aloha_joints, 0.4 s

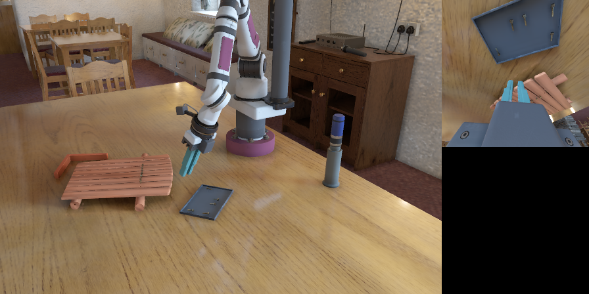R joints -44 36 116 -50 46 -45, 315 167 62, 22 -34 -92, 93 34 10, 10. Camera 664 1038 550, -43 -81 -41, -88 47 -1
[-0.761, 0.623, 2.019, -0.876, 0.807, -0.788, 0.13]

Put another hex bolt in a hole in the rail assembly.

[-1.122, 0.906, 1.692, -1.110, 1.351, -0.843, 0.13]
